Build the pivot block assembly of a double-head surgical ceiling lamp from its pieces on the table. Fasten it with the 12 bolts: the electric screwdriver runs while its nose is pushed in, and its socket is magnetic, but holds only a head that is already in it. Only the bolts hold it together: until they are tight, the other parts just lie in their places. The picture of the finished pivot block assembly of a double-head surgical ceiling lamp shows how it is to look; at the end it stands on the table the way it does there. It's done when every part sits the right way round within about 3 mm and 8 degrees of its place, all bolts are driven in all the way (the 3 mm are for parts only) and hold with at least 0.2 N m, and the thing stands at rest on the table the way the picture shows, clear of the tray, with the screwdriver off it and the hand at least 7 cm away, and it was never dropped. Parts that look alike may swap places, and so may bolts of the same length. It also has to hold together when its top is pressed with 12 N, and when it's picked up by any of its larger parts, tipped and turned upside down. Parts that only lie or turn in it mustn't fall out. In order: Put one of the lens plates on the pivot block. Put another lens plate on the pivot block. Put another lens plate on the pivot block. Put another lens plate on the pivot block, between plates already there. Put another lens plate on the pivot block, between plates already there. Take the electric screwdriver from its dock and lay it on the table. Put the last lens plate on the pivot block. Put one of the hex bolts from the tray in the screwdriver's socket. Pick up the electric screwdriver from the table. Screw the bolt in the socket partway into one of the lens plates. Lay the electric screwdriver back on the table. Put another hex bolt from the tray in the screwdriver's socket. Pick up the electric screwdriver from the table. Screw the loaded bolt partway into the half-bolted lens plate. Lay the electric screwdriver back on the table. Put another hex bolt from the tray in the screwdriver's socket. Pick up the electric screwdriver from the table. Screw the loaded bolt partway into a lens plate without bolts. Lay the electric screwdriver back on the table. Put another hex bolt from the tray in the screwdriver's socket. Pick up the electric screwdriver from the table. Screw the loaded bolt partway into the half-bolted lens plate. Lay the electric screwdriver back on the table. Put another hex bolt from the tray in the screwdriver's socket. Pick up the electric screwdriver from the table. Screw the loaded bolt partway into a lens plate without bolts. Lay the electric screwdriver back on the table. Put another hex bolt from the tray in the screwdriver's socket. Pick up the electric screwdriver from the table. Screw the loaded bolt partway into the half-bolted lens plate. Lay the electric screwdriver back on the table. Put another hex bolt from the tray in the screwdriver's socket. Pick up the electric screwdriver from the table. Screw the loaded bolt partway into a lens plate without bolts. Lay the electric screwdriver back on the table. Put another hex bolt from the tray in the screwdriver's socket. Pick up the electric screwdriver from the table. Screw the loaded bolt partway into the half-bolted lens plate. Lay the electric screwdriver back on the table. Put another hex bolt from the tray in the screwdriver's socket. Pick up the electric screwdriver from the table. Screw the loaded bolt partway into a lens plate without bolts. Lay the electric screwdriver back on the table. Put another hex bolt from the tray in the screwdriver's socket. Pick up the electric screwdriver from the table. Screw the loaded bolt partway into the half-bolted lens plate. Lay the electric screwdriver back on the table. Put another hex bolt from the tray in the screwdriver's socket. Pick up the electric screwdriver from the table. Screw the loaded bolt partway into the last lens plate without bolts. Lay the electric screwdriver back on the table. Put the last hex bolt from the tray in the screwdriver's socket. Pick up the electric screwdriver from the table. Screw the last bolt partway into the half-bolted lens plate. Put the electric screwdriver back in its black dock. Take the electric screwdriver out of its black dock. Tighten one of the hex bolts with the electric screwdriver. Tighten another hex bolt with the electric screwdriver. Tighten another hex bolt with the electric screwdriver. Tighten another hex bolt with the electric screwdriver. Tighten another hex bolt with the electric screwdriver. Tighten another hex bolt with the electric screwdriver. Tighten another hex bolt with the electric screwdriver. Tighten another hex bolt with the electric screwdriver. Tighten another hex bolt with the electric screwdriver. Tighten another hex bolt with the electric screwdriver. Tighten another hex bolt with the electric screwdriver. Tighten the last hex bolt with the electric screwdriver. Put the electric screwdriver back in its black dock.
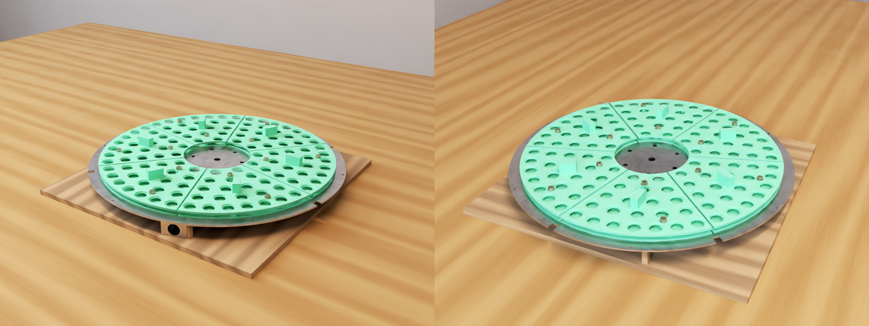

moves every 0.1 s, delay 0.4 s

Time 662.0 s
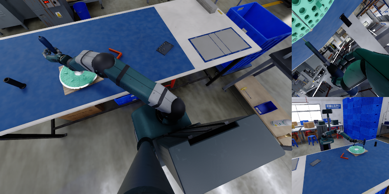C569 R342624387457498590410500457024t516529623i521567625m505568625e460579315

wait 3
R501500499501500501500
R501501499503500501500
R501502499503500501500
R501502499503500501500
R502502499503500501500
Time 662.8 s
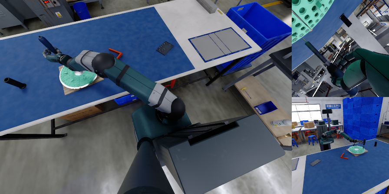C569 R342624387457498590410500457024t516529623i521567625m505568625e460579315

R502502498503500501500
R501502499502500501500
R501502499502500501500
R501503500502500501500
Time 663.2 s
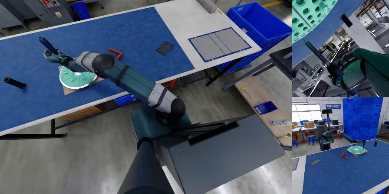C569 R342625386457493590410501457024t516529623i521567625m505568625e459580315

R501504500
hold
hold
Rm500491497
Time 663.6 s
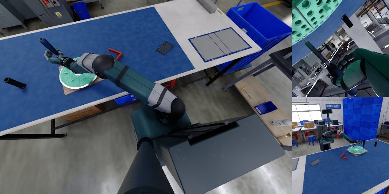C569 R343626386457490590410501457024t516529623i521567625m505568625e459581315

hold
hold
hold
hold
hold
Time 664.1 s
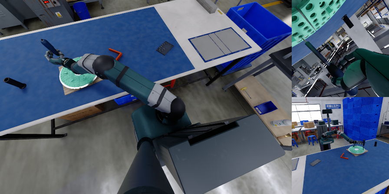C569 R343627386457489590410501457024t516529623i521567625m505568625e459582316

hold
hold
hold
hold
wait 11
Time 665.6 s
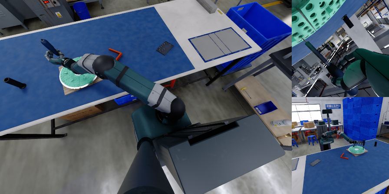C569 R343627386457489590410501457024t516529623i521567625m505568625e459582316

hold
hold
hold
hold
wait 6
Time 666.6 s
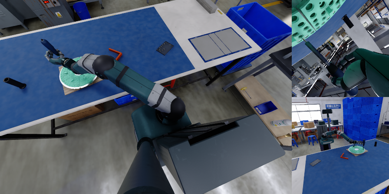C569 R343627386457489590410501457024t516529623i521567625m505568625e459582316

hold
hold
hold
hold
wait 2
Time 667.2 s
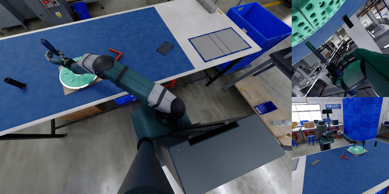C569 R343627386457489590410501457024t516529623i521567625m505568625e459582316

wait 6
R500499501
hold
R500499501
hold
hold
hold
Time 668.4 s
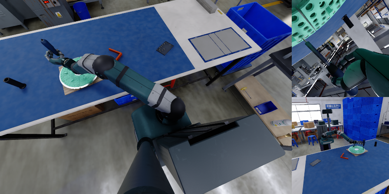C569 R343627386457489590410501457024t516529623i521567625m505568625e458582316

hold
hold
hold
hold
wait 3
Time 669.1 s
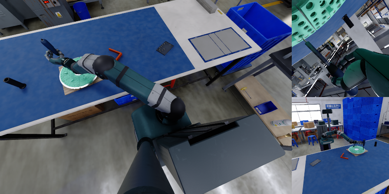C569 R343627386457489590410501457024t516529623i521567625m505568625e458583316

hold
hold
hold
R501499499
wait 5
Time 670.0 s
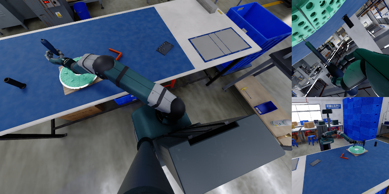C569 R343627386457489590410501457024t516529623i521567625m505568625e459583316

Ri499484495
hold
hold
hold
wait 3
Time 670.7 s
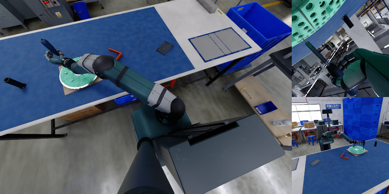C569 R343627386457489590410501457024t516529623i521567625m505568625e459582316

hold
hold
hold
hold
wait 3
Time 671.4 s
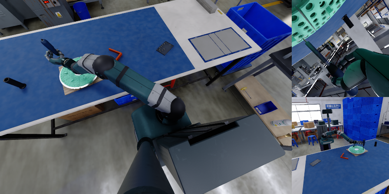C569 R343627386457489590410501457024t516529623i521567625m505568625e459582316

R501499500
hold
hold
hold
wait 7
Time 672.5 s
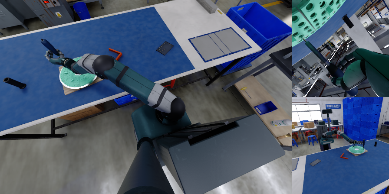C569 R343627386457489590410501457024t516529623i521567625m505568625e459582316

hold
hold
hold
R501500500
R501502500
R501503500
R500502500
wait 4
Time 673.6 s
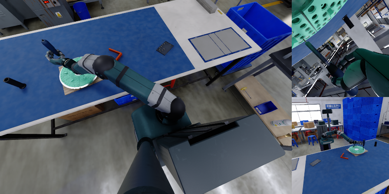C569 R343628386457489590410501457024t516529623i521567625m505568625e458583316

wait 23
R500499499
hold
hold
hold
Rm500490496
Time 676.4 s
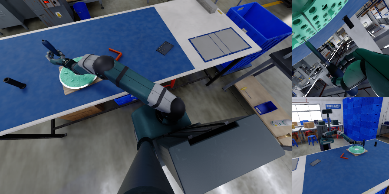C569 R343628386457489590410501457024t516529623i521567625m505568625e458583316

hold
hold
hold
Rm500491497
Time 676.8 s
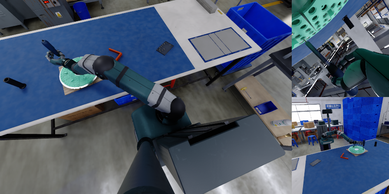C569 R343628386457489590410501457024t516529623i521567625m505568625e458583316

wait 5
R500500500
R500502500
R500504500
hold
hold
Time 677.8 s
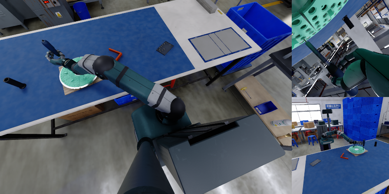C569 R343628386457489590410501457024t516529623i521567625m504568625e458583316

hold
hold
hold
hold
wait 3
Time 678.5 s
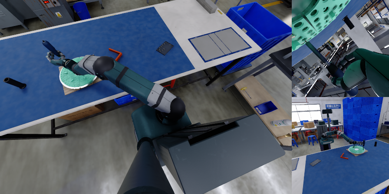C569 R343629386457489590410501457024t516529623i521567625m504568625e458584316

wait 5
R501498500
R501496500
hold
hold
hold
hold
R500499500
hold
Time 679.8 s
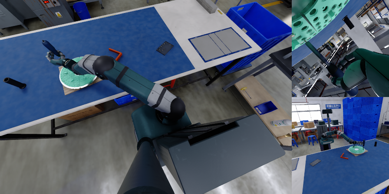C569 R343629386457489590410501457024t516529623i521567625m504568625e458583316

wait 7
R500500500
R500502500t500525490
R501502500
hold
Rt501525491
R500500500
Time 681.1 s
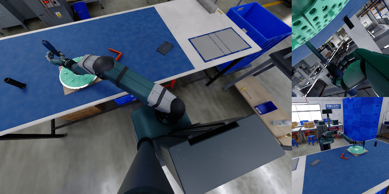C569 R343629386457489590410501457024t516529623i521567625m504568625e458584316

hold
hold
hold
hold
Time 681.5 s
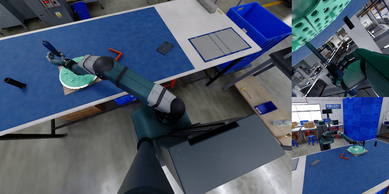C569 R343629386457489590410501457024t516529623i521567625m504568625e458584316

hold
hold
hold
hold
hold
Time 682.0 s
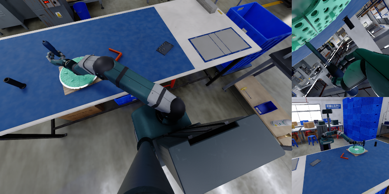C569 R343629386457489590410501457024t516528623i521567625m504568625e458584316

R500501500
R500504500
R500507500
R501507500500500500500
Rm501490496
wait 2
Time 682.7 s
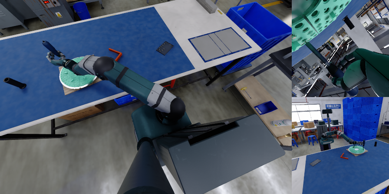C569 R342630386457489590410500457024t515529623i521567625m504568625e458585316

hold
hold
hold
Rt503525491
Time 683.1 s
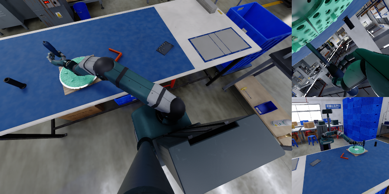C569 R343630386457488590410500457024t515529623i521567625m504568625e457585316

hold
hold
hold
hold
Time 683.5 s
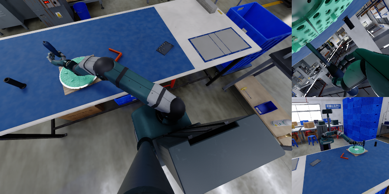C569 R343630386457488590410500457024t515528623i521567625m504568625e457585316

hold
hold
hold
hold
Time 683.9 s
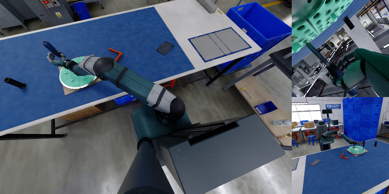C569 R343630386457488590410500457024t515528623i521567625m505568625e457585316

hold
hold
hold
hold
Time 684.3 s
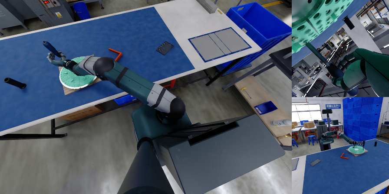C569 R343630386457488590410500457024t515528623i521567625m505568625e457585316

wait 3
R500503500t503526491
R500498500
R500492500m500490496e500490500
R500489500
R500488500
R501495500
